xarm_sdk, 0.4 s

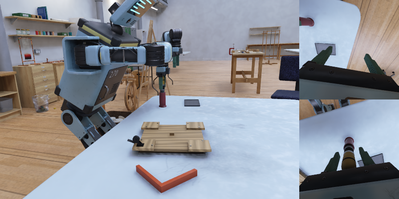R 357 98 128, -2 -1 -100, 1 100 -1, 60. L 396 350 232, 0 1 -100, 1 100 1, 100. Base. Camera 694 -1209 385, -30 92 -24, 95 30 -4
right.set_servo_cartesian([357.5, 97.9, 127.7, -179.4, -1.2, 179.5])
right.set_gripper_position(462)
left.set_servo_cartesian([395.7, 349.7, 231.8, 179.5, 0.1, 179.5])
left.set_gripper_position(771)
base.move(0.0, 0.0, 0.0)

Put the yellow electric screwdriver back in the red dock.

right.set_servo_cartesian([357.9, 98.1, 187.8, -179.5, -1.1, 179.6])
base.move(0.0, -0.1, 0.0)
